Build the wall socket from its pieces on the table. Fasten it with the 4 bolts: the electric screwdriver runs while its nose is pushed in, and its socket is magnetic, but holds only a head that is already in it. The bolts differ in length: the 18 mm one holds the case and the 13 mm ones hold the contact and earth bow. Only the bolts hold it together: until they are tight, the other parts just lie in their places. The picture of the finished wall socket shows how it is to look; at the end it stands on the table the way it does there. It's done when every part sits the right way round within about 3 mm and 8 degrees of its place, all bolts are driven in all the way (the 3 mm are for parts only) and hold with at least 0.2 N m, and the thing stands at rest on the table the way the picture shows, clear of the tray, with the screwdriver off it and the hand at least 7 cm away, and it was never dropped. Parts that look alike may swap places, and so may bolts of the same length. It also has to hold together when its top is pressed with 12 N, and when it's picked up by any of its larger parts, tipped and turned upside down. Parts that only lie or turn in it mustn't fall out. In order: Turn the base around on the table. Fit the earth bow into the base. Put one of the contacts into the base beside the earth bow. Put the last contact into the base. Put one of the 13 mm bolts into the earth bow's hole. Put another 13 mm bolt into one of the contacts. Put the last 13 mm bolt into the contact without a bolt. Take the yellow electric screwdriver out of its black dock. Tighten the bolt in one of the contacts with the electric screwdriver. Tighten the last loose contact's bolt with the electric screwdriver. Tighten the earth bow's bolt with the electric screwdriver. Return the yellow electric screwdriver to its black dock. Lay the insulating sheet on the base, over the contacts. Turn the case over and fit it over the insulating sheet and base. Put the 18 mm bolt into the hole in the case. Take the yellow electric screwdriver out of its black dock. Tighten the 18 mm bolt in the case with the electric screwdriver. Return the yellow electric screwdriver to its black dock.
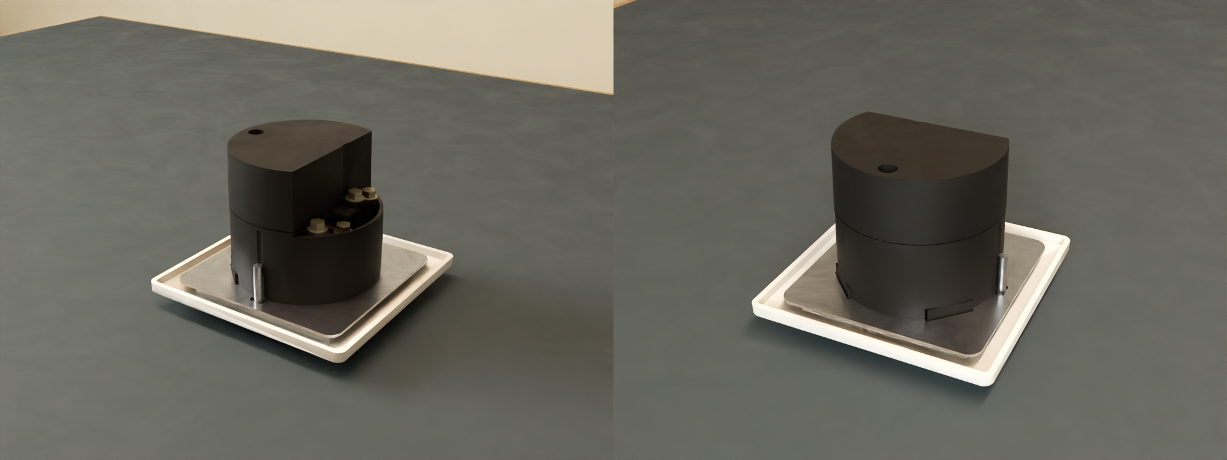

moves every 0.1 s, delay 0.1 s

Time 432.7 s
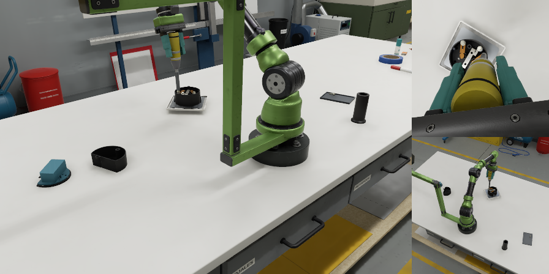C527 R471581561519595476418502443042e506521512

hold
hold
hold
hold
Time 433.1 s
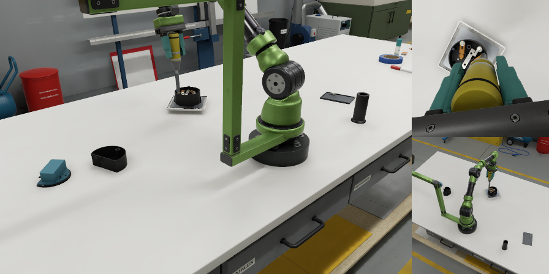C527 R471581561518595476418502443042e506521512

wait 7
R501502500501500500500
R503502498502500501500
R504501497503500503500
R504501497503500503500
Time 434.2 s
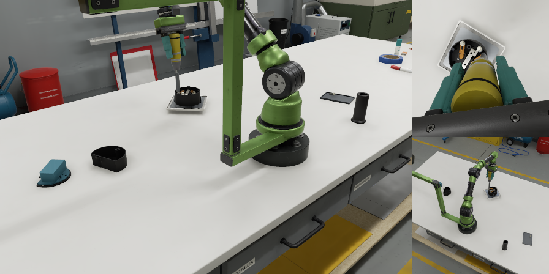C527 R472582560517596478418501443042e507520511

hold
R500502499502500500500
hold
hold
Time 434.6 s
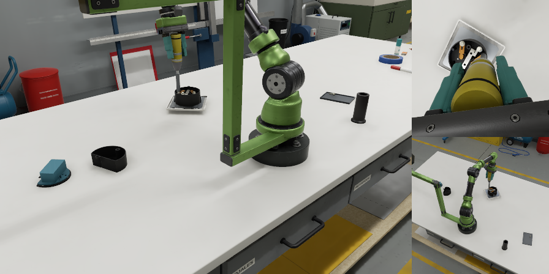C527 R472582559515597480418501443042e509517508

hold
hold
R500503501
hold
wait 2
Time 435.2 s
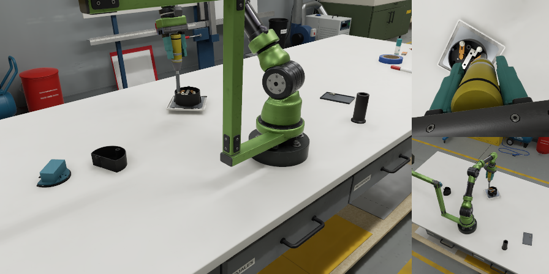C527 R472582559515597480418501443042e509517508

R500503500
hold
hold
R500503501500500500500
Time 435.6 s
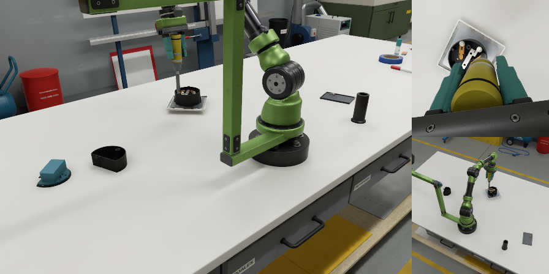C527 R472582559515597480418501443042e509517508

hold
hold
R500503500
hold
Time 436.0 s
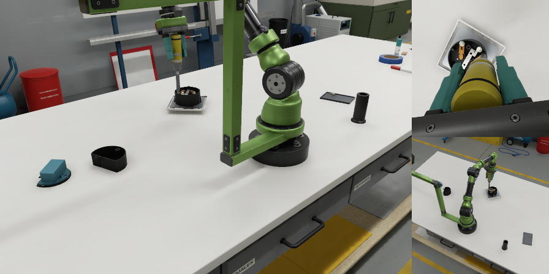C527 R472582559515597480418501443042e509517508

R500503501
hold
R500503500
R500503500
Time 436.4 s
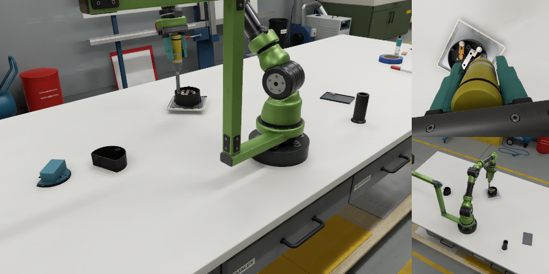C527 R472583559515597480418501443042e509517508

hold
hold
R501503500
hold
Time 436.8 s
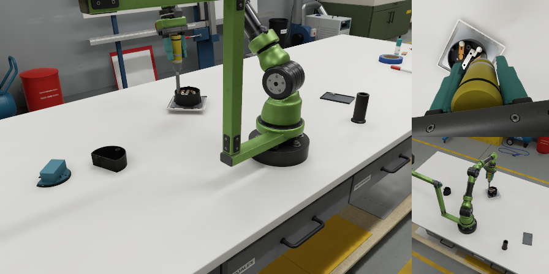C527 R472583559515597480418501443042e509517508

R500503500
hold
hold
hold
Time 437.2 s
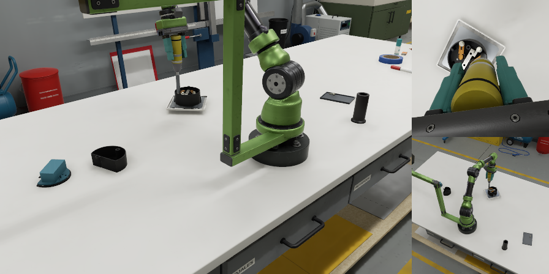C527 R472583559515597480418501443042e509517508

hold
hold
hold
hold
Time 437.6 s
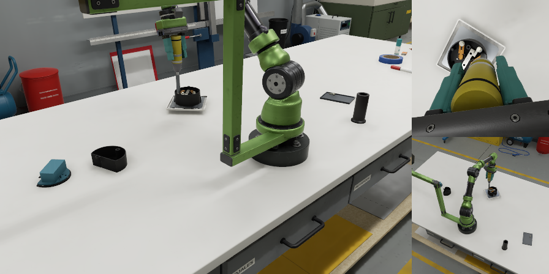C527 R472583559515597480418501443041e509517508

hold
hold
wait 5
R500500500
R500497500
